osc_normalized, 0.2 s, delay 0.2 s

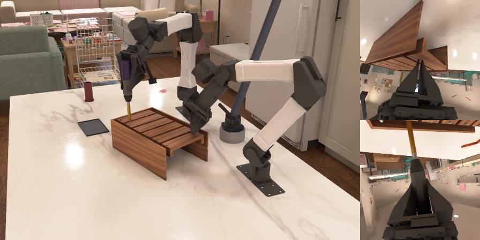R 406 -30 1014, 64 57 -52, -66 75 0, 30. L 220 130 885, 56 -28 -78, 45 89 0, 5. Camera 699 1231 1443, -33 -86 -40, -93 36 0

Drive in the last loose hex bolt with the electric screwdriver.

[0.014, -0.024, -0.002, -0.002, 0.006, -0.029, 0.47, 0.000, 0.000, 0.000, 0.000, 0.000, 0.000, 0.86]
